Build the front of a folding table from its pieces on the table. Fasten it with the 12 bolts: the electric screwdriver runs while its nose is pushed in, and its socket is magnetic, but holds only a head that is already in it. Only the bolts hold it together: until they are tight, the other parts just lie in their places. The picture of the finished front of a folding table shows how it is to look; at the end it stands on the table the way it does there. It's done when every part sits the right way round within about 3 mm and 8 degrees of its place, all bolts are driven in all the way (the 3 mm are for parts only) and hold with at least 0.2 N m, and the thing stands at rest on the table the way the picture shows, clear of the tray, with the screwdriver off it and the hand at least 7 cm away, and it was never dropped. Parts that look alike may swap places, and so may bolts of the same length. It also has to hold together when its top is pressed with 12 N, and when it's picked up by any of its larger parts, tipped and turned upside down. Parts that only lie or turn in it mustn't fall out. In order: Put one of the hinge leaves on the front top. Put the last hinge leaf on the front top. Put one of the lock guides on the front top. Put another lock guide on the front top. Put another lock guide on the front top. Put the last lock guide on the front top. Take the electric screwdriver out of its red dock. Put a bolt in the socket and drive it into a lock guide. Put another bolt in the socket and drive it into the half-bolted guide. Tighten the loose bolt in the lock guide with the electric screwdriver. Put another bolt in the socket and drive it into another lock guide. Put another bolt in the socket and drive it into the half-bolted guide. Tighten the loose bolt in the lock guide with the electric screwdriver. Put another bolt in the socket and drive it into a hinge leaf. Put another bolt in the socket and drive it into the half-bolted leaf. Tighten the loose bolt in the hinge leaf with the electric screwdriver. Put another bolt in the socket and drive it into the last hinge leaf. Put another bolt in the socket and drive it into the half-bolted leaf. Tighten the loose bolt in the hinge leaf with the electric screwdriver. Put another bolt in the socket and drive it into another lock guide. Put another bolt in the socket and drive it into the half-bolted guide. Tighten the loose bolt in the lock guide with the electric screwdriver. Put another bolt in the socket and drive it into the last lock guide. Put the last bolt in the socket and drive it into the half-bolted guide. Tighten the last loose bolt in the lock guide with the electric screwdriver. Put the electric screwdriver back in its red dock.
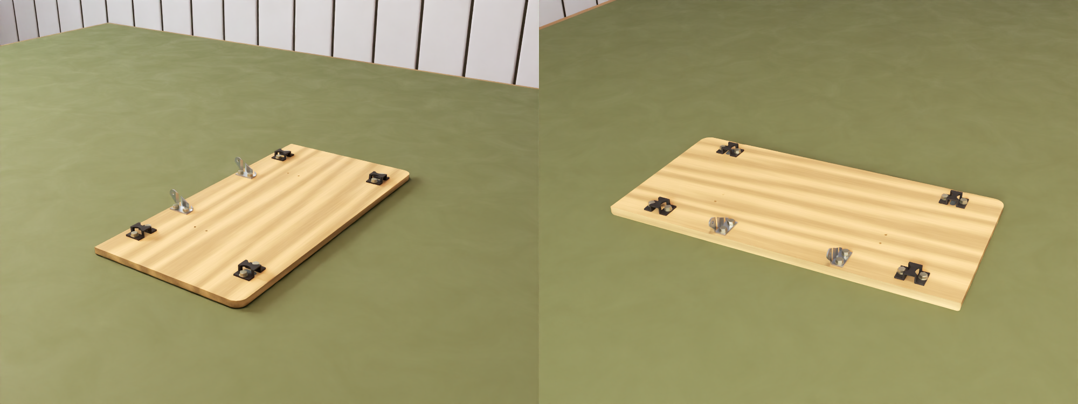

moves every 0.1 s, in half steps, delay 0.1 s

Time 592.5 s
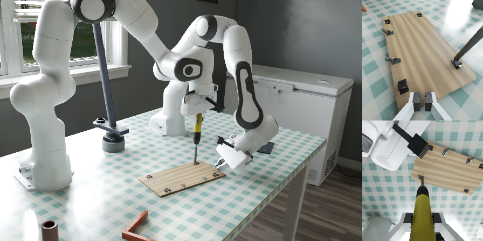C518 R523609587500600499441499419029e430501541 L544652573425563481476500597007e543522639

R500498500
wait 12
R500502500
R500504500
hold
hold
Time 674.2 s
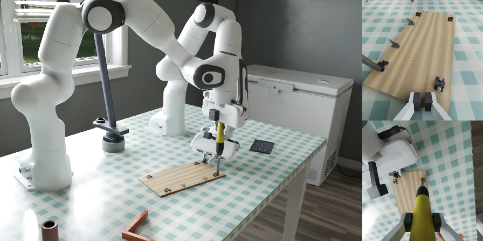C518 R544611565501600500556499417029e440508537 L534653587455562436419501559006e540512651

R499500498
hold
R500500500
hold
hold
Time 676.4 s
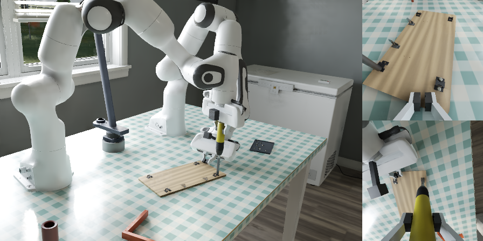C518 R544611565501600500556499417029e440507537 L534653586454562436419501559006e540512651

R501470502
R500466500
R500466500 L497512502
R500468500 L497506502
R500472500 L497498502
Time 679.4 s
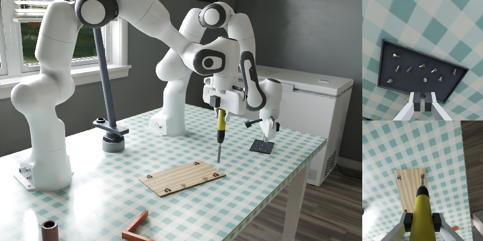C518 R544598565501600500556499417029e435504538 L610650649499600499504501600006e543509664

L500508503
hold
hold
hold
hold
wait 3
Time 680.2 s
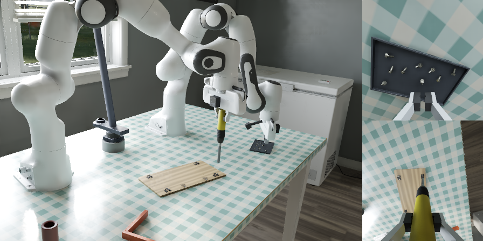C518 R544598565501600500556499417029e435504538 L610651650500600500505500600006e544510663

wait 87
L500504500
L500514500e516508508
L500526500500502500500e526514516
L500524500
L499512498
hold
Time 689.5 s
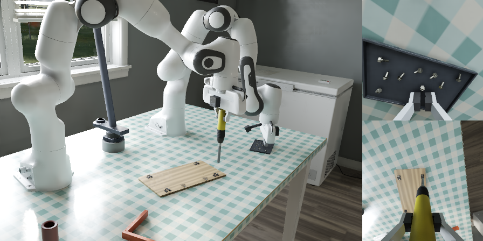C518 R544598565501600500556499417029e435504538 L610655650500600500506500600006e548512664

L501500502
hold
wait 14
L500502500
L500502500500500500497
L500502500
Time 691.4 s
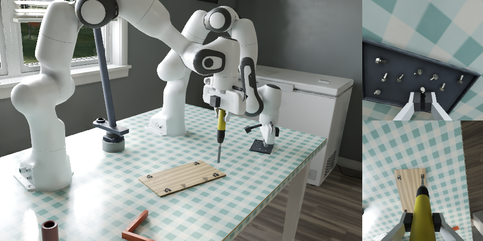C518 R544598565501600500556499417029e435504538 L610656650500600500506500600006e548512664

hold
hold
hold
L500500500500500500497
hold
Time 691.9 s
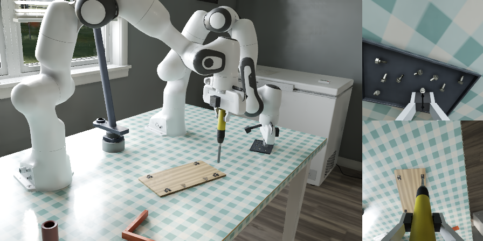C518 R544598565501600500556499417029e435504538 L610656650500600500506500600002e549512664

hold
hold
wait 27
R498496501500502500500 L500498500
R500496503500506500500 L500494500
R498492504500510500500 L499486498498500501500
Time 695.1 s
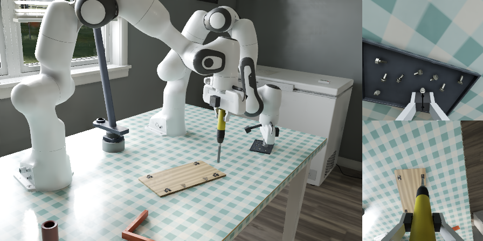C518 R544598565501600500555499417029e435504538 L610656650500600500506500600002e548512664

R495490506500516500500 L496480495498498504500
R494486509500520500500 L484474484494494509500
R495486513500526500500 L469470471492492516500
R495484513500530500500 L454470457490490524500
R493482515500532500500 L443472445487488529500
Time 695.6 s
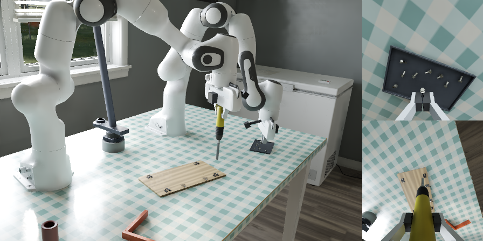C518 R543596568501600500538499408029e434503539 L606650645493600495501505600002e544508667

R492480513500534500500 L437476439486486532500
R492480516500536500500 L437478439486486532500
R492480516500536500500 L436480438487488534500
R492480516500534500500 L434482436487488534500
R491478514503534500500 L433484435490488534500
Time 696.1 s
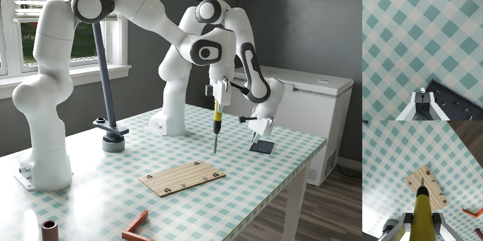C518 R541591571501600499506499400029e431501541 L590644629467593481486515598002e539505668

R492480516503534500500 L437484437490488534500
R493480515500536500500 L437484437490488534500
R493480515500534500500 L437484437490488534500
R492480513500532500500 L434484436491490536500e514510495
R493484510500528500500 L434486436491490536500
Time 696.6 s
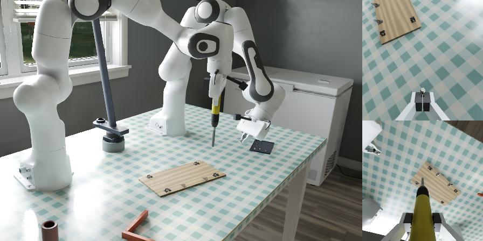C518 R538586575501600500474501403029e428500543 L573640612445577469471517594002e539505666

R494488509500522500500 L436488438491490536500
R496490505501516502500 L438486438491490536500
R496492505501512502500 L438484438494490536500
R498492504500510500500 L436482438494492536500
L434484439494494536500
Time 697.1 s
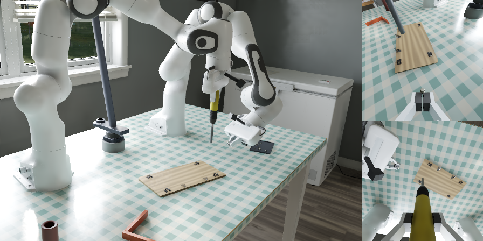C518 R537583577500600501457501409029e426499544 L557636596427555459458511590002e543509663

L435488441494494536500
L441492446495494533500
R500498500 L447494454497494530500
L460496465498496521500
L471500477498498514500
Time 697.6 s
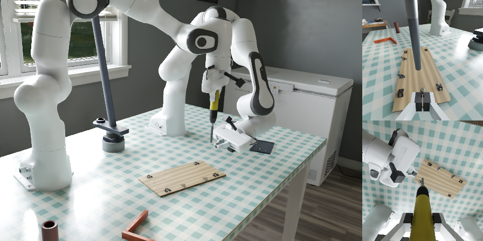C518 R537583577500600500456501410029e426499544 L542633582417530454452502588002e549515659

L483502487
L488504494500500503500
hold
hold
hold
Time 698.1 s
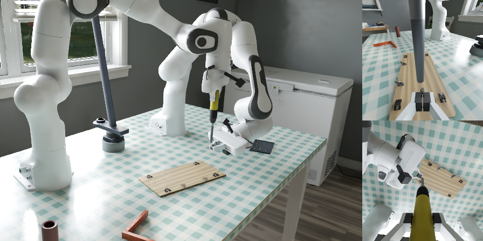C518 R537583577500600500456501410029e426499544 L538633579415526453452500588002e550517657

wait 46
R500498500500502500500
R500498500500504500500
R501500502500512500500
R502504503500526500500
R504508505500536500500
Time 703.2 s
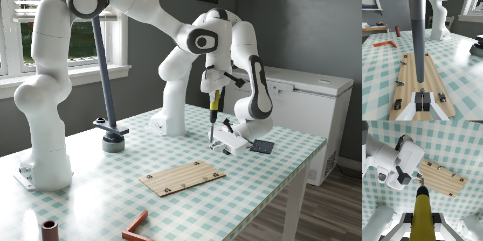C518 R537583577500600500450501413029e426499544 L538633579416526453452500588002e550517657

R505508506500540500500
R506506505500540500500
R505504504500532500500 L500498500
R501502502500518500500
hold
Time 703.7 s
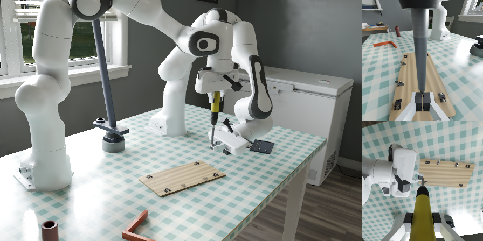C518 R538585579500600500425500434029e428500544 L538633579416526453452500588002e550517657

R500498500
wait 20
R500498500500502500500
R500498500502502499500
R499496498
hold
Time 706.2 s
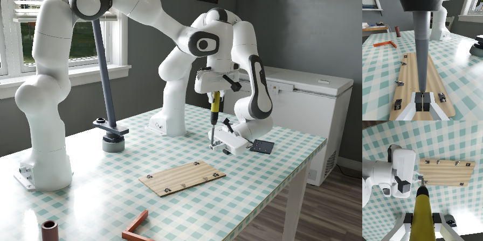C518 R538585579500600501424501436029e428500544 L538633579416526453452500588002e550517657

hold
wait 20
R500500500
R500502500
R500504500
R500504500
